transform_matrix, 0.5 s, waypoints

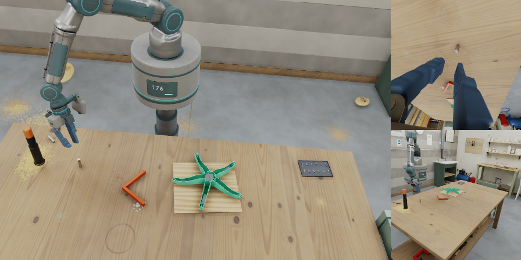R 479 -340 156, 19 24 -95, -87 50 -5, 26. Base. Camera 1497 188 1283, -71 -1 -70, -7 100 6
matrix: -0.459 -0.867 0.191 0.479 -0.835 0.495 0.241 -0.340 -0.303 -0.049 -0.952 0.156; gripper: 0.026
base: 0.000 0.000 0.000

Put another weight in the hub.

matrix: -0.733 -0.631 0.254 0.479 -0.602 0.776 0.189 -0.333 -0.316 -0.015 -0.949 0.123
